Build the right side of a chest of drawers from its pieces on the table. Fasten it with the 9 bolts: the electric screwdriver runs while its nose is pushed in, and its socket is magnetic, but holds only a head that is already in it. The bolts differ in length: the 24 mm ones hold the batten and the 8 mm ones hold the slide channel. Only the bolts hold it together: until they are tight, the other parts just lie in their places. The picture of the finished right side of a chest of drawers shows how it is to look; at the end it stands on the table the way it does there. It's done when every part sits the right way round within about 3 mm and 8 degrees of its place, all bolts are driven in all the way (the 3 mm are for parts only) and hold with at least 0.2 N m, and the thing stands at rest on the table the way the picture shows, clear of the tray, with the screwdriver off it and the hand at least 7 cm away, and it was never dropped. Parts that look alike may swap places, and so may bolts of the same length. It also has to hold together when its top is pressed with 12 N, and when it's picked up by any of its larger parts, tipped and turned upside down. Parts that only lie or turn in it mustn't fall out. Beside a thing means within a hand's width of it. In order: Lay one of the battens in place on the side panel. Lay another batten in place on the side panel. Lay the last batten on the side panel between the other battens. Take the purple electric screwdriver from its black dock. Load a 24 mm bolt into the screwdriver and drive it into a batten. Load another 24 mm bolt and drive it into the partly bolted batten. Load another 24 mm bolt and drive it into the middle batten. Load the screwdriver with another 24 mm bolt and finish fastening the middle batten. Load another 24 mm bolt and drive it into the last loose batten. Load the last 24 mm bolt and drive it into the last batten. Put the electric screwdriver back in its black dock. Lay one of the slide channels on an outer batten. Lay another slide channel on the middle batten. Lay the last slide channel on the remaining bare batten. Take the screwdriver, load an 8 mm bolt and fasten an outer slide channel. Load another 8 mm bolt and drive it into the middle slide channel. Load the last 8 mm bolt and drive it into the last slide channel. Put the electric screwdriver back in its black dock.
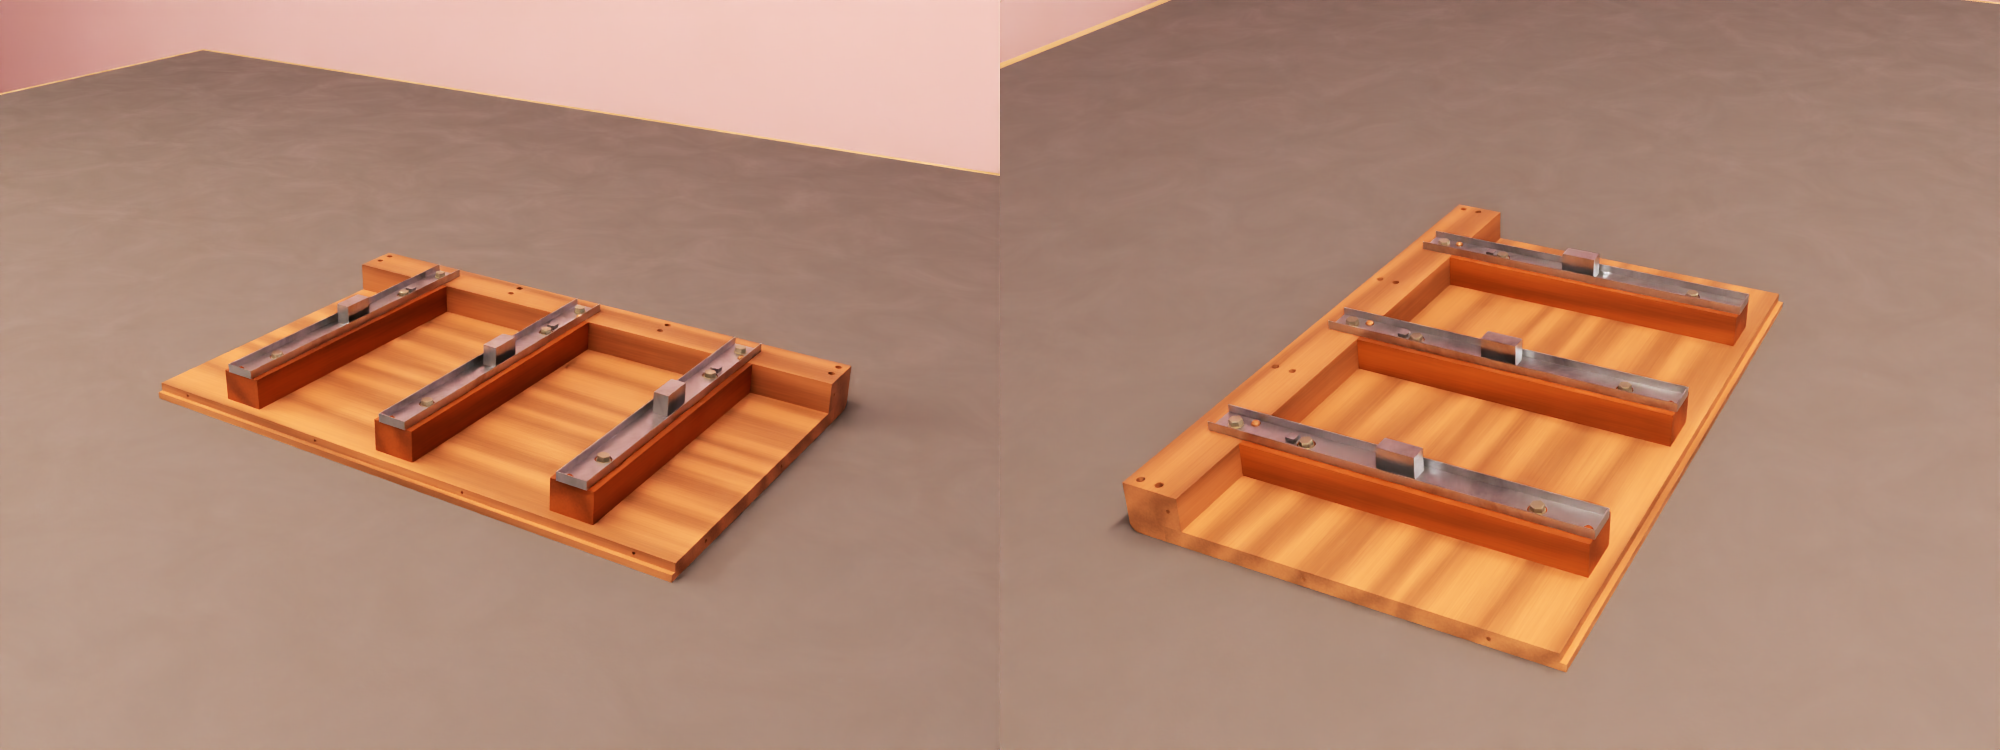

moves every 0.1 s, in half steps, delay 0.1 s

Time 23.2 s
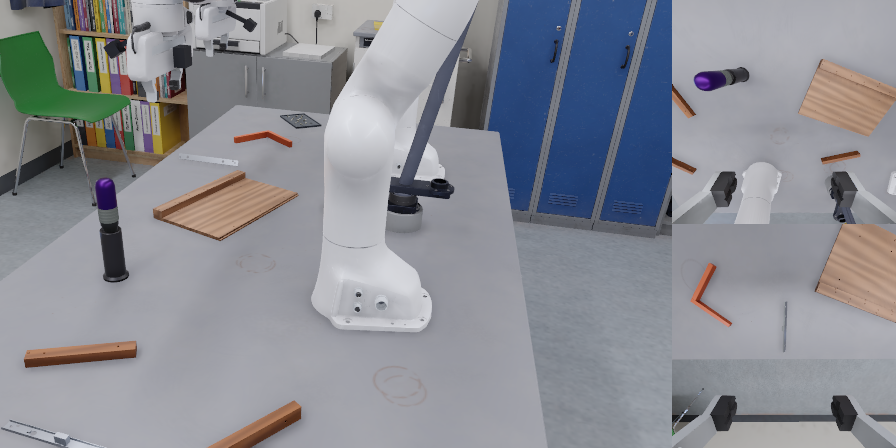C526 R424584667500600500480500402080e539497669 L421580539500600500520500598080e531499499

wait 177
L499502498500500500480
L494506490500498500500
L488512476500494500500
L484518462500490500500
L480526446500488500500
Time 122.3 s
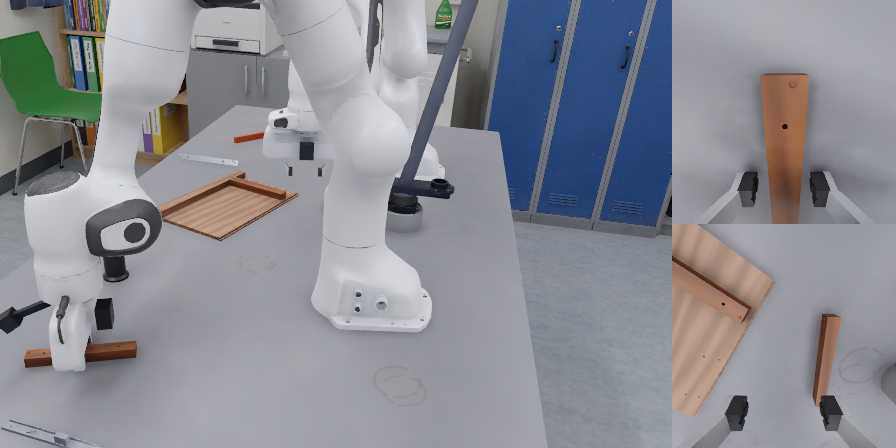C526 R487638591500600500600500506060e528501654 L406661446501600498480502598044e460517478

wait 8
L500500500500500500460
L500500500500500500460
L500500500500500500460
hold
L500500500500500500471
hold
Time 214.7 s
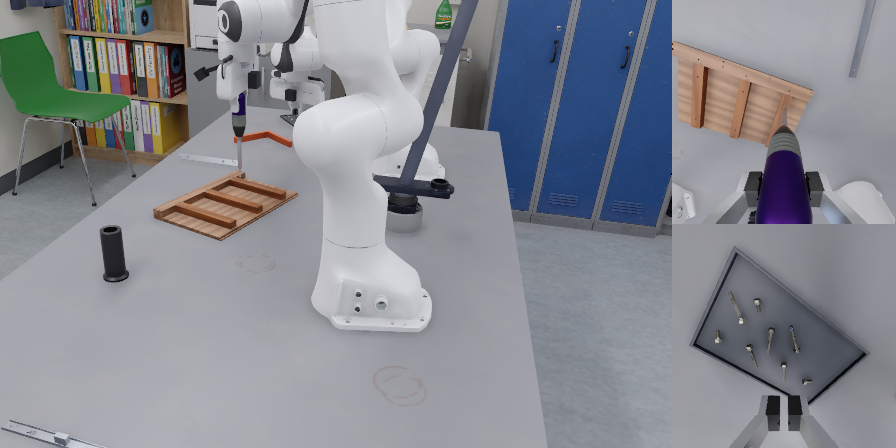C526 R473653772500600500588500453006e513515708 L445608621501600500520500598035e491505524

hold
hold
hold
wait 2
R499504502 L502500501
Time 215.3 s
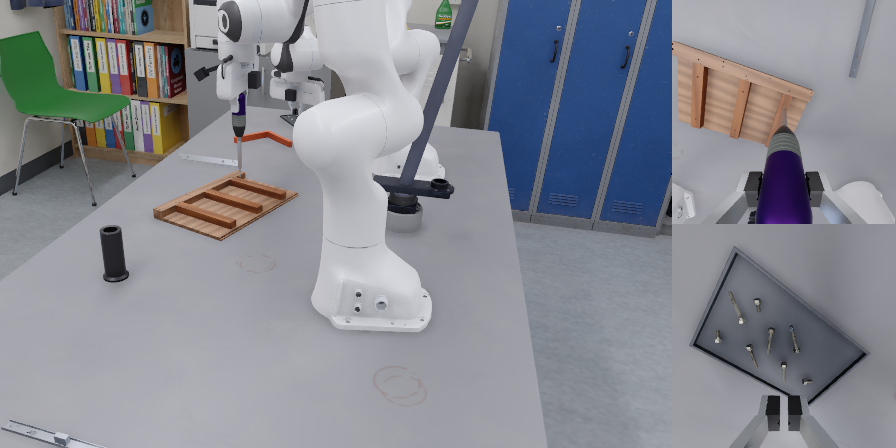C526 R473653772500600500588500453006e513515708 L445608621501600500520500598035e491505524

R498510501 L504502501
R500518500 L502506501
R502520499 L500506500
R502524499 L500508500
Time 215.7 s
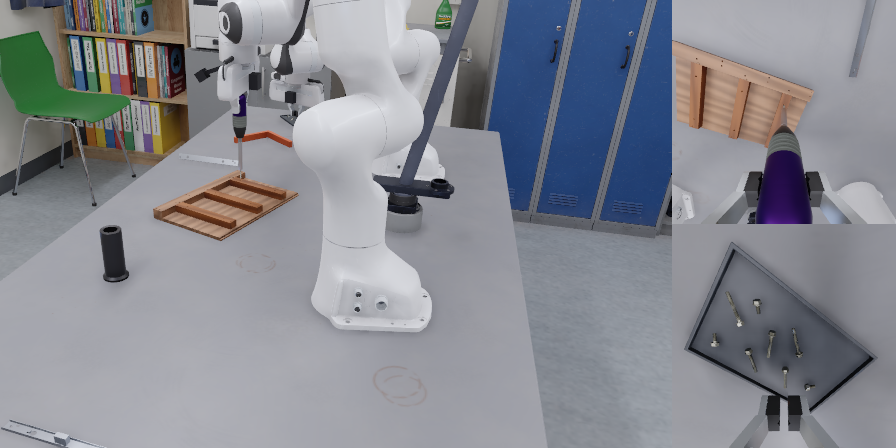C526 R473655772500600500588500453006e512516710 L445609622501600500520500598035e491506525

R500522500 L500508500
R500520500 L500510500
R499514502 L500508500
R500508500 L500506500
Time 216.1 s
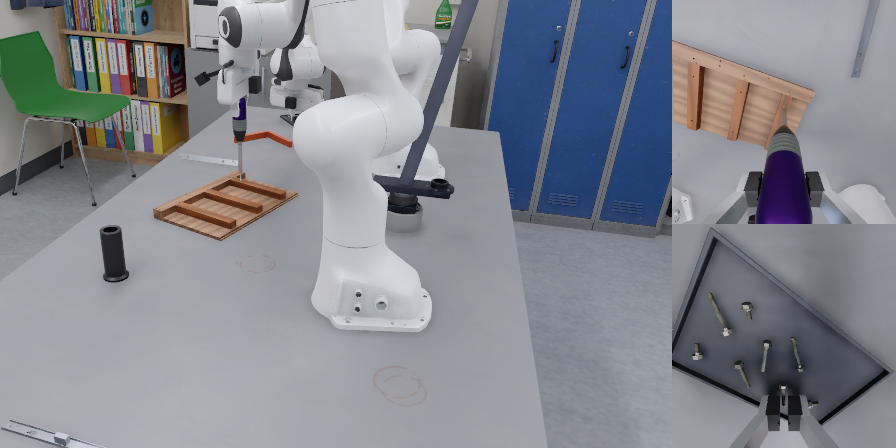C526 R474660772500600500588500453006e510519712 L445611621501600500520500598035e490506525

R500506500 L500504500
L500502500
hold
hold
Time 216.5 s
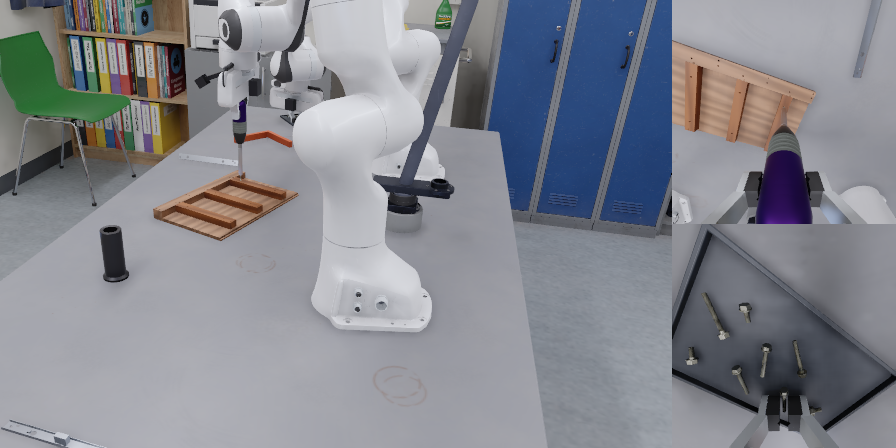C526 R473661772500600500588500453006e509520713 L445613621501600500520500598035e489506526

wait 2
L499500502
L499504502
L500506500
L500506500
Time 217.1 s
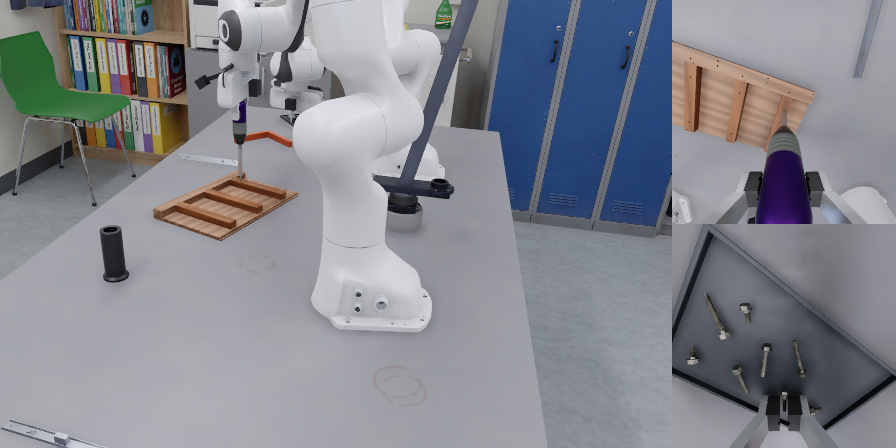C526 R473661772500600500588500453006e509520713 L445613622501600499520500598035e489507526

L500508500
L500508500
L500510500
L500510500
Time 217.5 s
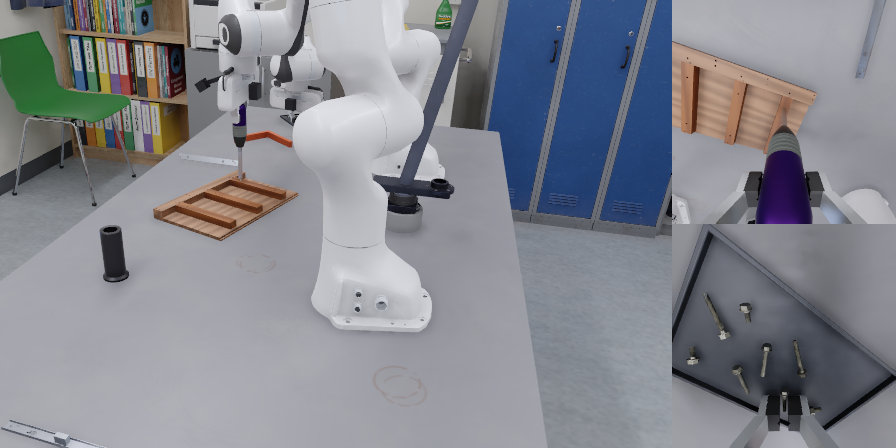C526 R473661772500600500588500453006e509520713 L445615622501600500520500598035e489507527

L502512501
hold
hold
L501508498
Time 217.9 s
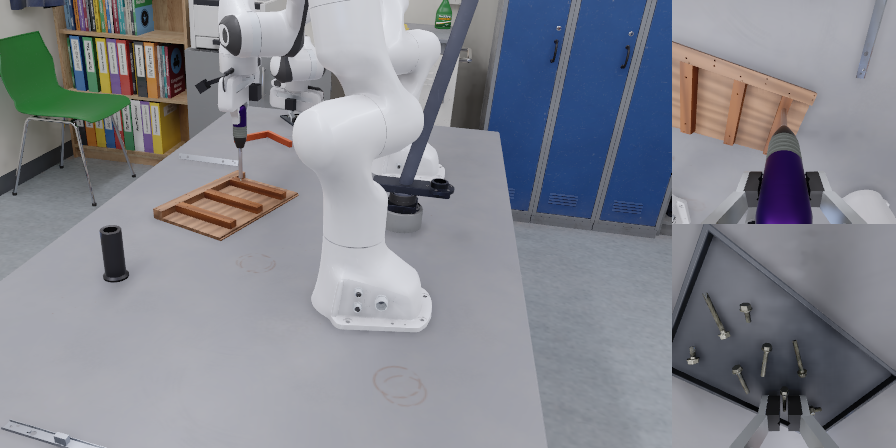C526 R473661772500600500588500453006e509520713 L445616622501600499520501598035e488507527

L501510498
hold
L501510498
L501510498
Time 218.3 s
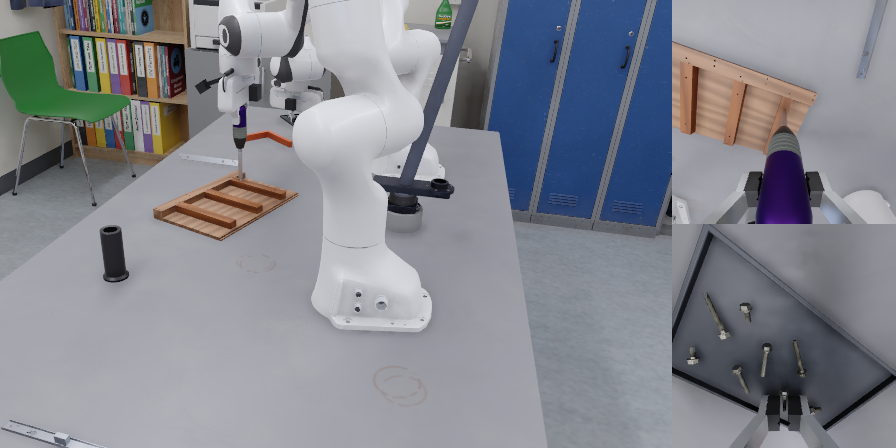C526 R473661772500600500588500453006e509520713 L445616622501600499520501598035e488508527

L500512500
hold
hold
L501512498
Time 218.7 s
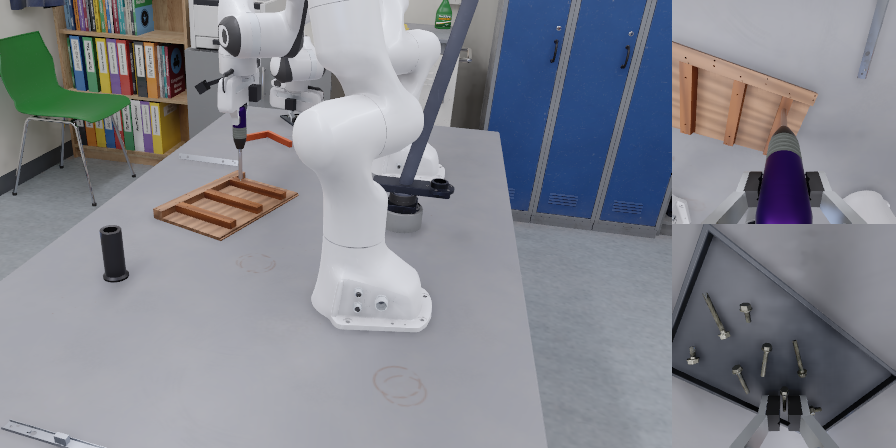C526 R473661772500600500588500453006e509520713 L445616622501600499520501598035e488508527

hold
L501510498
hold
hold
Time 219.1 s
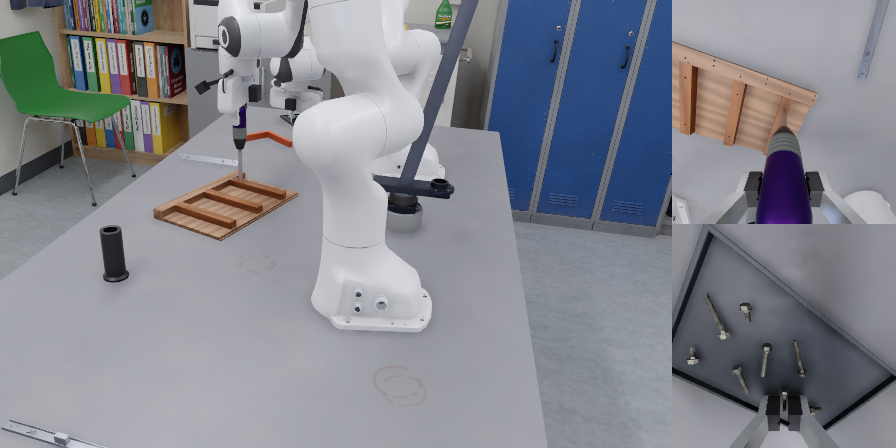C526 R473661772500600500588500453006e509520713 L445617622501600499520501598035e488508527

hold
L502510499
hold
L500510500
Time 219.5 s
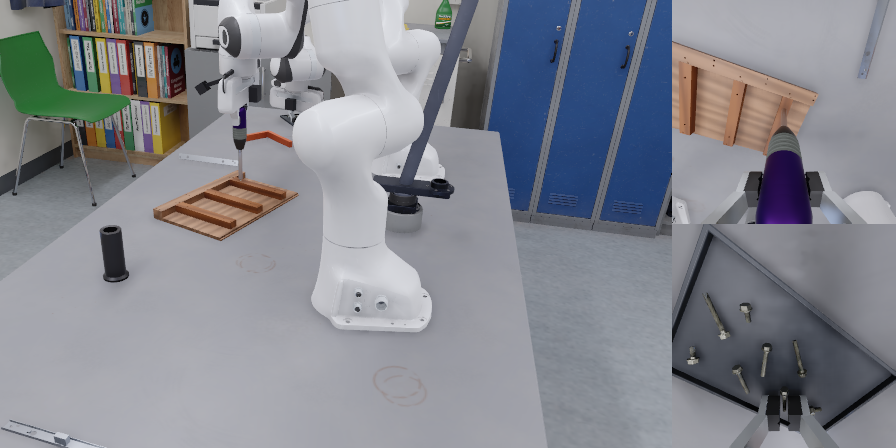C526 R473661772500600500588500453006e509520713 L445617622501600499520501598035e488508527

L500510500
hold
hold
L501510498
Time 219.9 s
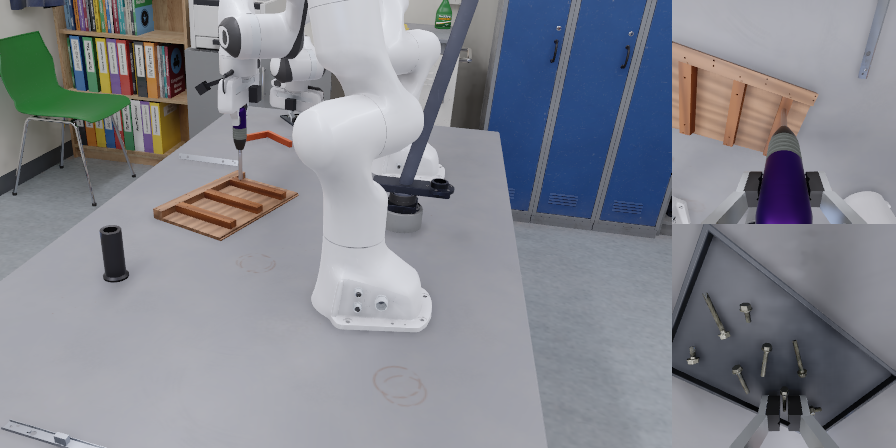C526 R473661772500600500588500453006e509520713 L445617622501600499520501598035e488508528

hold
hold
hold
hold
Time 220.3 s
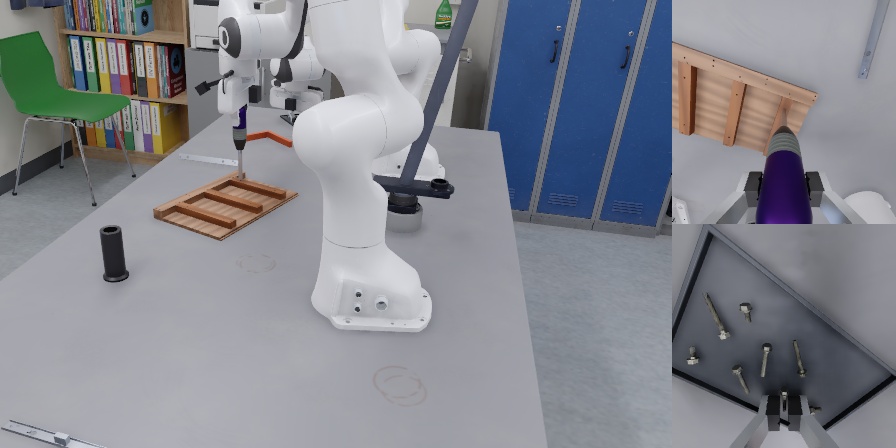C526 R473661772500600500588500453006e509520713 L445617622501600499520501598035e488508528

hold
hold
L500510500
hold
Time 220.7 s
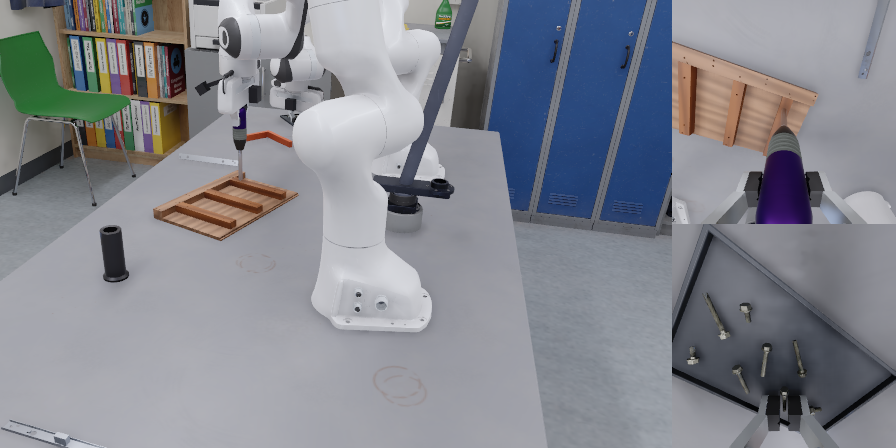C526 R473661772500600500588500453006e509520713 L445617622501600499520501598035e488508528

hold
hold
L502510499
hold
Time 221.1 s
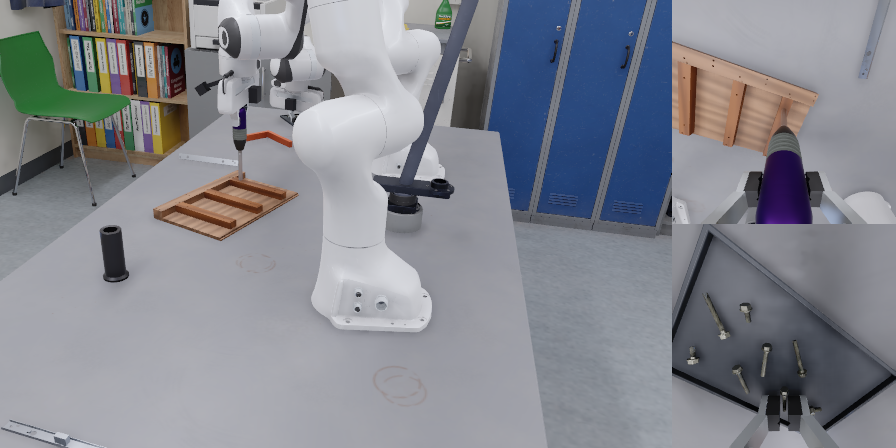C526 R473661772500600500588500453006e509520713 L445617622501600499520501598035e488508528

L501510498
hold
hold
hold
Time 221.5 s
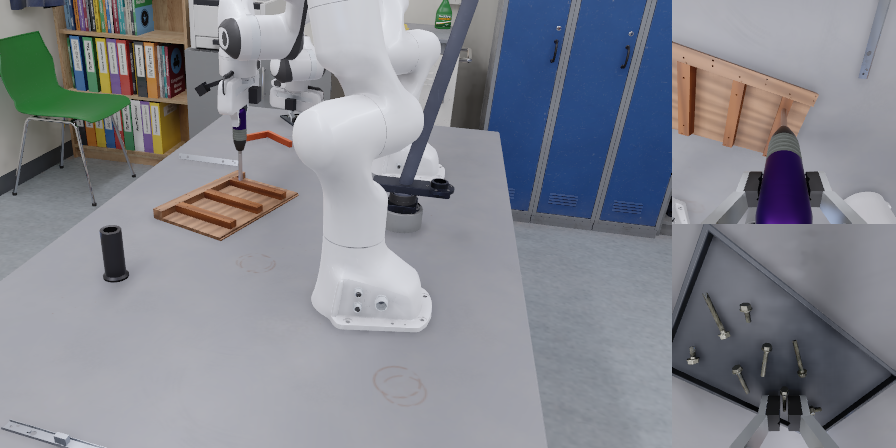C526 R473661772500600500588500453006e509520713 L445617622501600499520501598035e488508528

hold
hold
L502510501
hold
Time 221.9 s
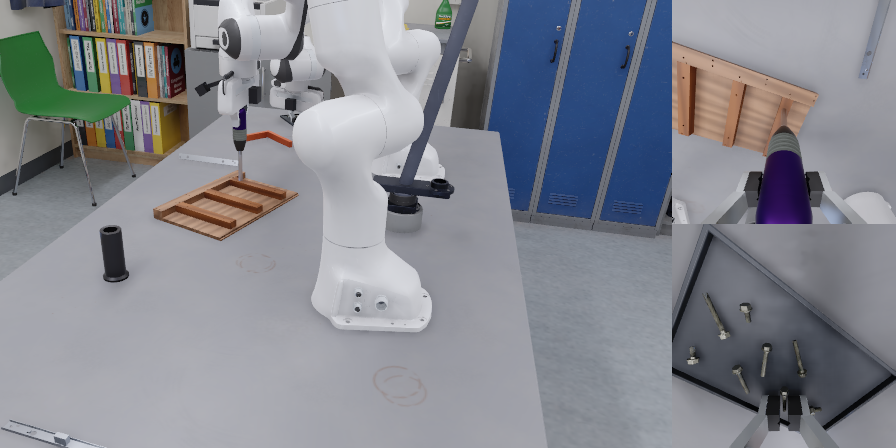C526 R473661772500600500588500453006e509520713 L445618622501600499520501598035e488508528

hold
hold
hold
hold
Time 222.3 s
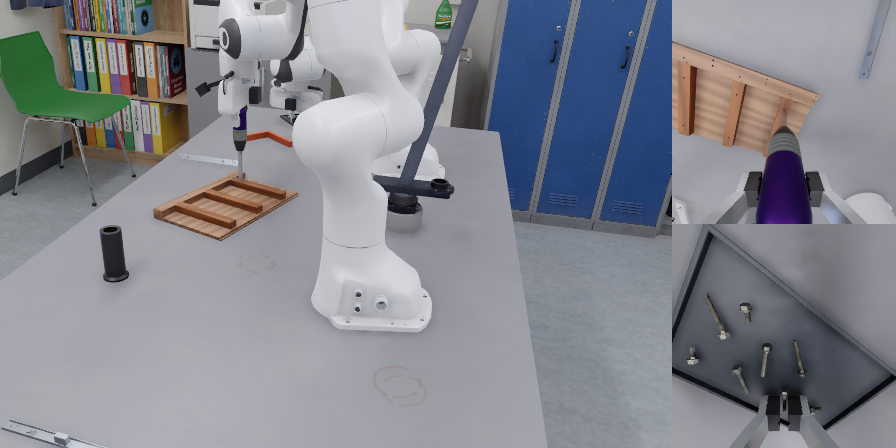C526 R473661772500600500588500453006e509520713 L445618622501600499520501598035e488508528

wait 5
R501500498500500500497
hold
R500500500
R499500502500500500505
R500500500500500500505
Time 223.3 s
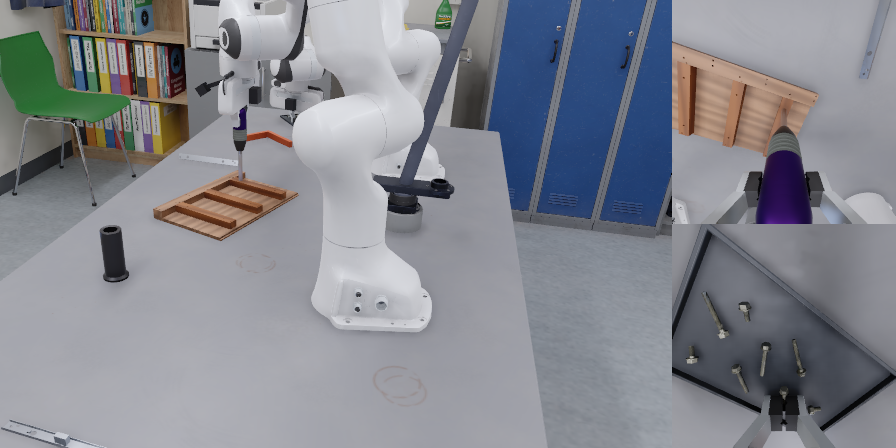C526 R473661772500600500588500453002e509520713 L445618622501600499520501598035e488508528

hold
R500496500 L500506500
R499492502 L500498500500500500500
R500482500500502500500 L494496500500500494500
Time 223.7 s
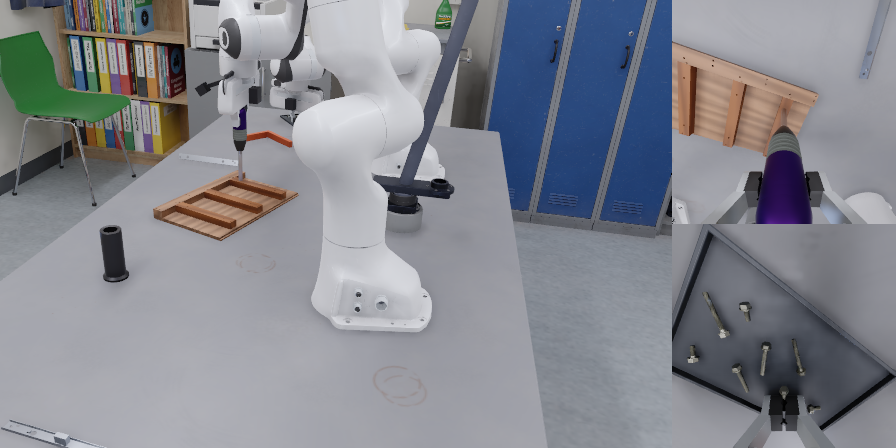C526 R473660772500600500588500453002e510520712 L445617622501600498520501598035e488508528

R501472496 L481498501500500485500
R498462485496506499500 L469498499500500477500
R493456473492514500500 L467502499500500477500
R487458457485524502500 L467502499502498478500
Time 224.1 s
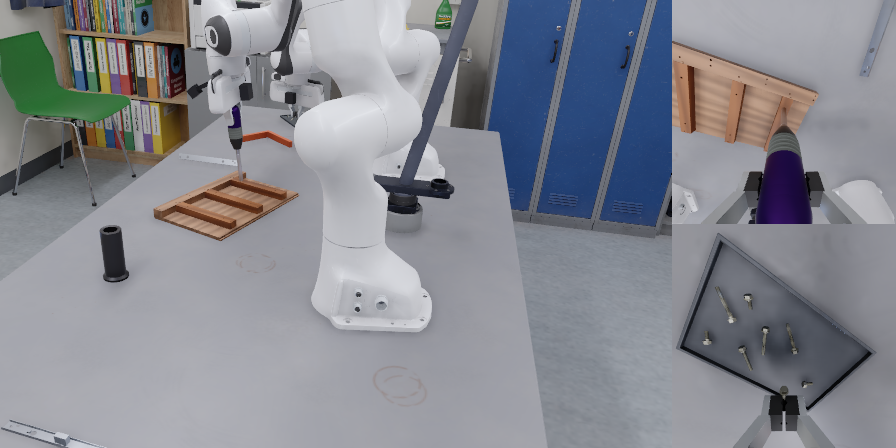C526 R473654770500600498586499450002e512516709 L441617622514599498520499598035e484510529

R483466443479534500500 L466504501502498480500
R479474427473542499500 L466504501500500479500
R477480414470548498500 L466506501500500479500
R476484408468550495500 L473500501501498484500
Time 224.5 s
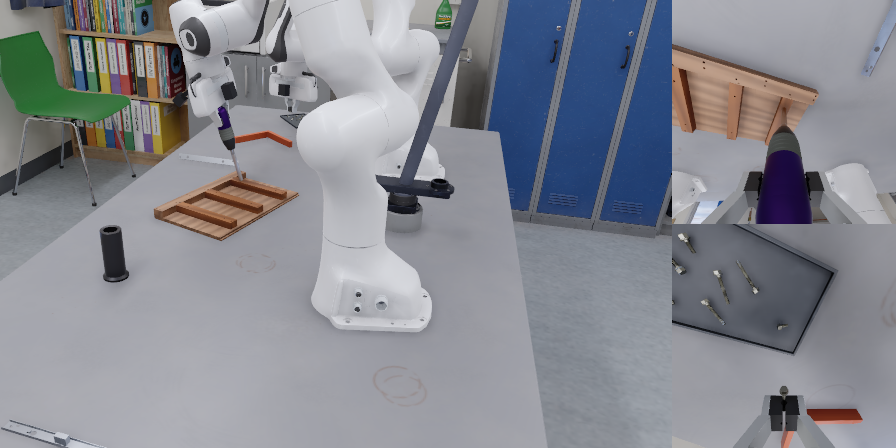C526 R469647757497599484570490429002e516511703 L434618622530595498520496598035e476515531

R477486406465552492500 L487490501
R477486406463552490500 L498480501
R473486405464550488500 L501474502
R472484402463548483500 L500468500500500500500
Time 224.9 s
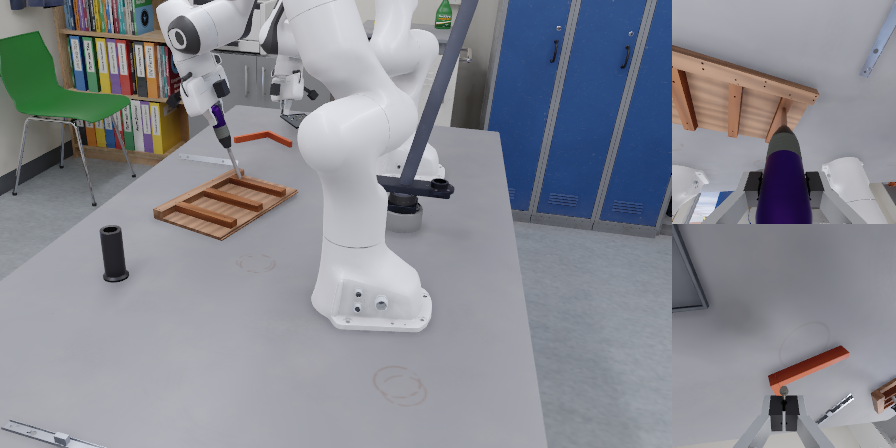C526 R464644737492592462537467413002e518508698 L432616622534594498519495598035e473517532

R472484401462548481500 L499458498501500504500
R472482401462546479500 L501442498501500511500
R470480400461544476500 L501426496499500516500
R470482400462542473500 L501414496500500521500
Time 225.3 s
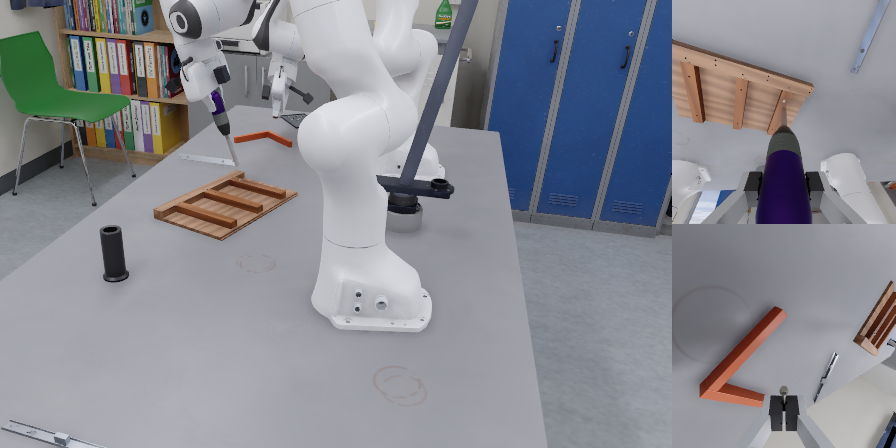C526 R458640716489581442500442419002e518506695 L431606622530596499519495598035e476514529

R472484402461540470500 L498408493501500525500
R471486404461538468500 L498410493501500525500
R472488409460536466500 L501418498500500523500
R471488406460534466500 L502434501498500520500
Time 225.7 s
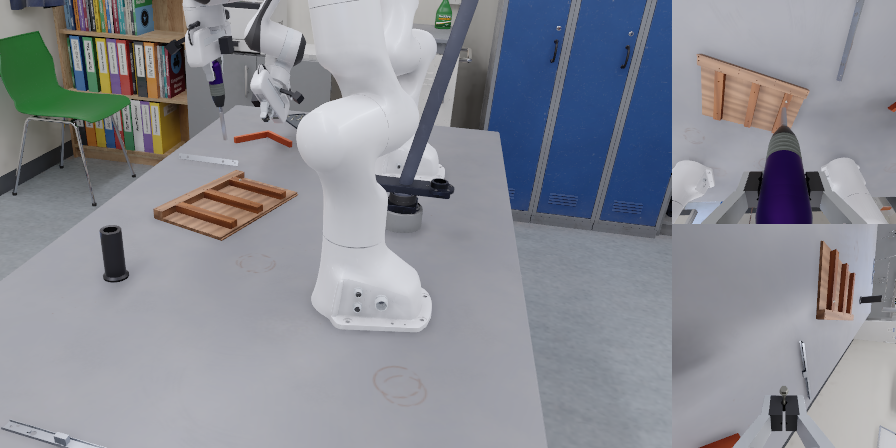C526 R451637694485563424459426447002e515507692 L431586621510599500520498598035e488505522

R471486404458532463500 L500452500499500516500
R472484401459528461500 L500470500501502511500
R474486403460526459500 L499488502501502504500
R473486405460524457500 L499498502499500502500
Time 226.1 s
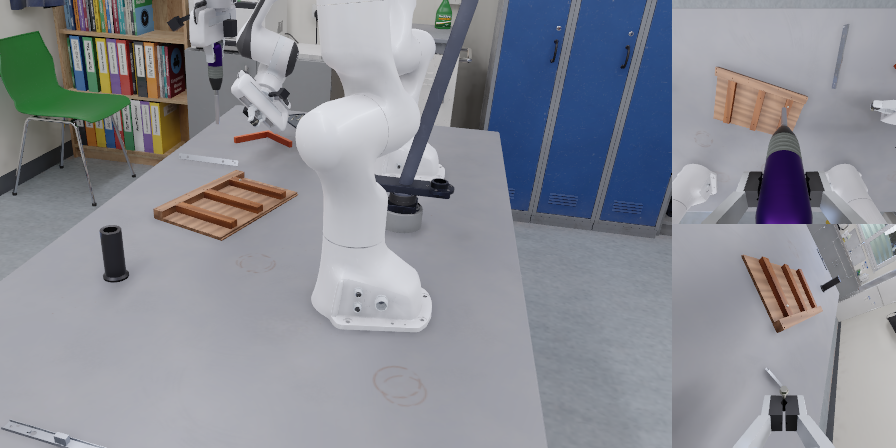C526 R446634676483546413433430476002e512508692 L431579621502600500520500598035e492503520

R474484407458520457500
R472482407458518457500 L500498500
R472482409459514455500
R471482411459512455500
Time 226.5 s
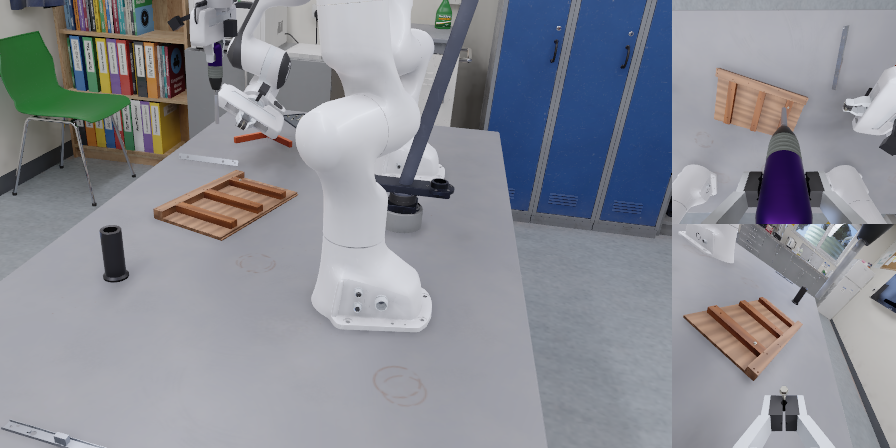C526 R440631656481525405412453505002e506512691 L431579621501600499520500598035e492504520

R474482409459508455500
R477482412462506460500
R481486420468504466500
R485490427476502474500
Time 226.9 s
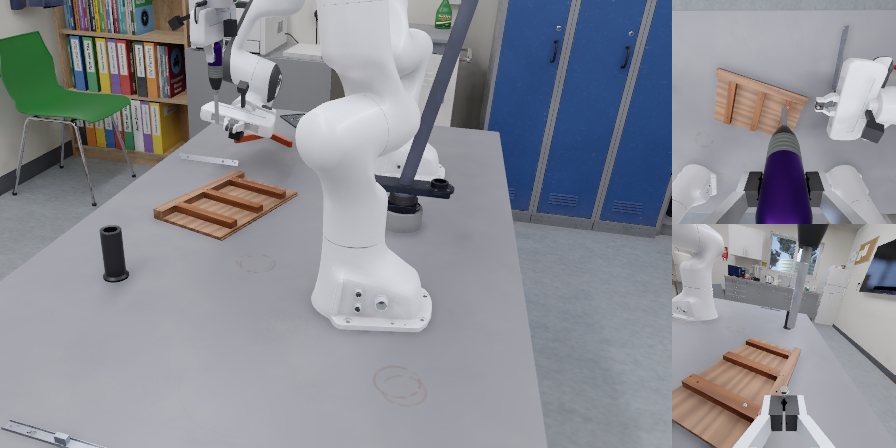C526 R434626635480501402402489520002e497518690 L431579621501600499520500598035e492504520

R486492432485500481500
R487494442491500489500
R492498456
R496500472
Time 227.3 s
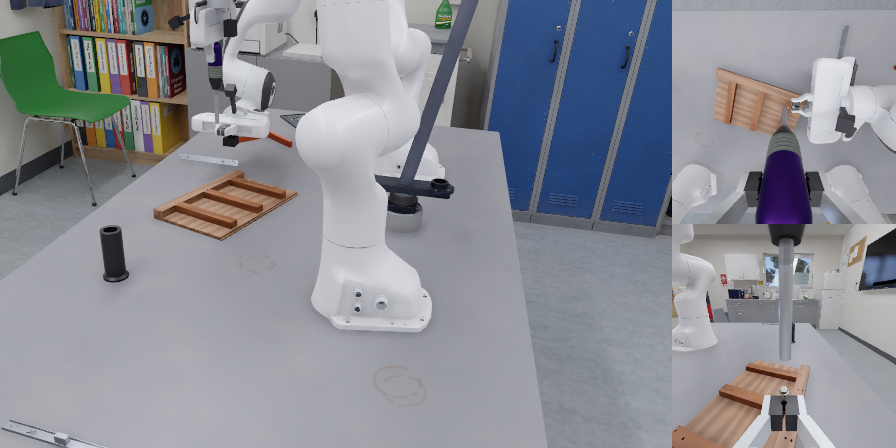C526 R432625624480495402402500520002e494520688 L431579621501600499520500598035e492504520

R497500482
R497500489
hold
hold
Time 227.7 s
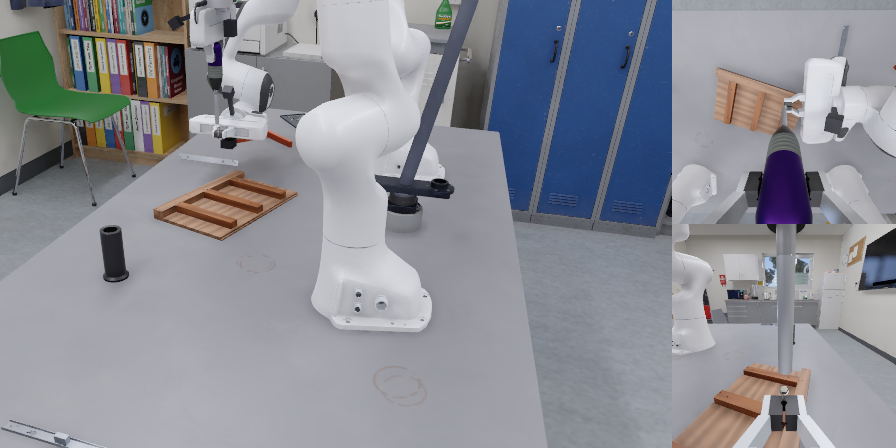C526 R431625621480495402402500520002e493520687 L431579621501600499520500598035e492504520

hold
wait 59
L502502499
L502506499
L502508501
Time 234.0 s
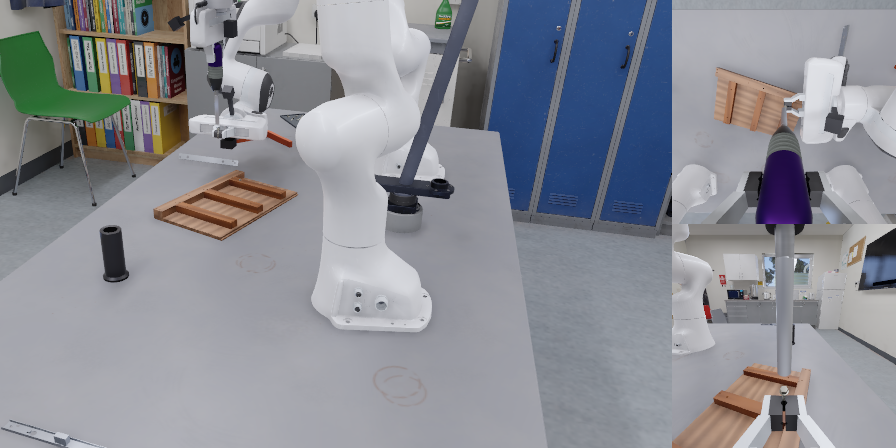C526 R431625621480495402402500520002e493520687 L431580621501600499520500598035e492503520

L499506502
L500508500
L500510500
L498508499
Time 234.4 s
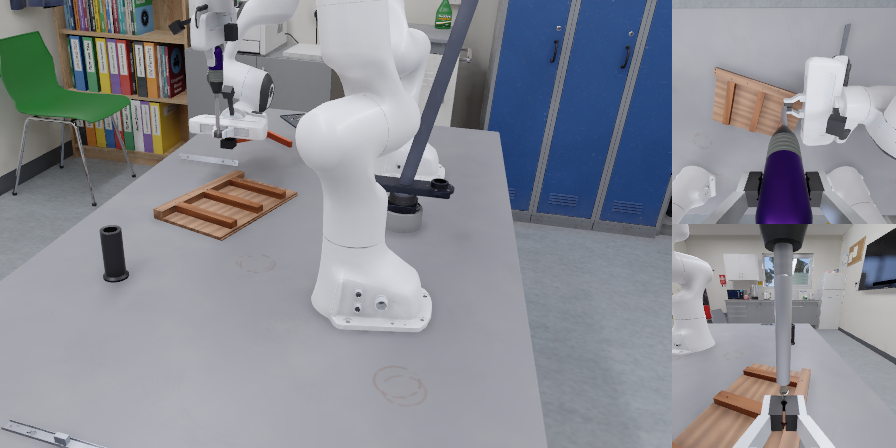C526 R431625621480495402402500520002e493520687 L432582621501600499520500598035e491504520

L498506499
R500498500 L501506498
L502508499
L502508501
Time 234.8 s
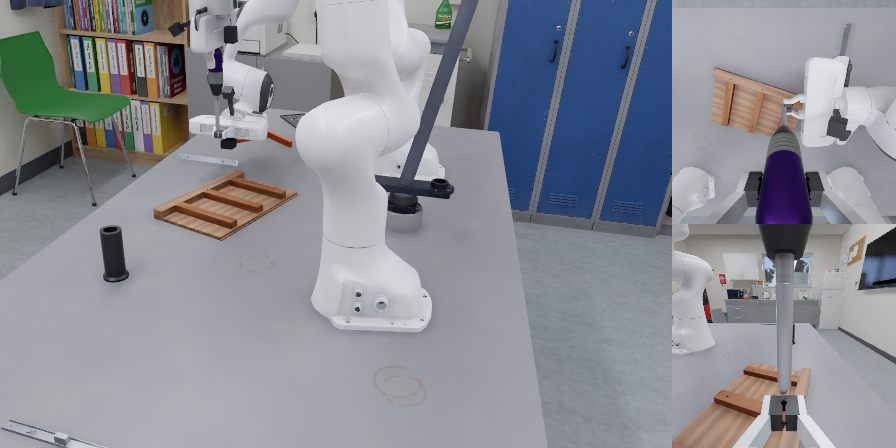C526 R431625621480496402402500520002e493520687 L431583621501600500520500598035e491504520

L501508502
L503508505
L503508505
R500496500507500498500 L501506502
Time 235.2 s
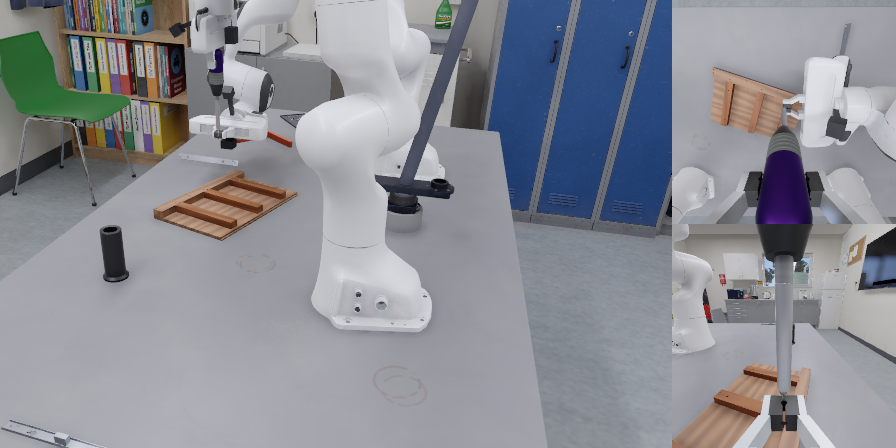C526 R431625621480496402402500520002e493520687 L432583622501600499520500598035e491504521

R499498502513500498500 L500504500
R499496502518500497500 L499504498
R499498502518500497500 L501508496500500500500
L501510496
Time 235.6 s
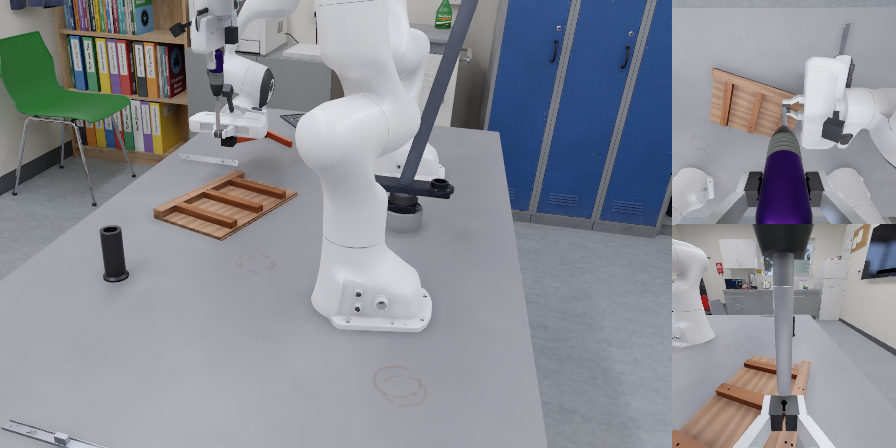C526 R431625621480507402402500520002e497516684 L432583622501600500520500598035e491504521

R499498502504500499500 L501514498
L500514500
L502514501
R498496499491500502500
